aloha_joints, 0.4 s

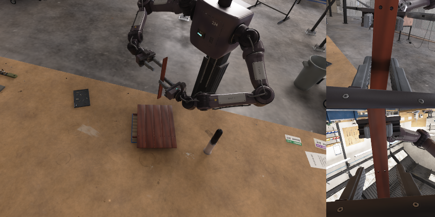R joints 51 64 -73 107 -11 48 58, 459 -56 309, 0 100 0, -100 0 0, 49. L joints 43 54 -70 101 -16 44 48, 459 10 253, 0 -100 0, -100 0 0, 28. Torso joints 763. Base. Camera 1099 575 1038, -49 -41 -77, -74 66 12
[0.749, 0.943, -1.214, 1.758, -0.284, 0.764, 0.839, 0.25, 0.882, 1.117, -1.270, 1.865, -0.197, 0.829, 1.004, 0.44, 0.763, 0.000, 0.000, 0.000]

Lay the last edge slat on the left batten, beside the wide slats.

[0.753, 0.934, -1.216, 1.744, -0.287, 0.768, 0.840, 0.19, 0.884, 1.109, -1.271, 1.851, -0.199, 0.834, 1.005, 0.44, 0.763, 0.016, -0.026, 0.118]
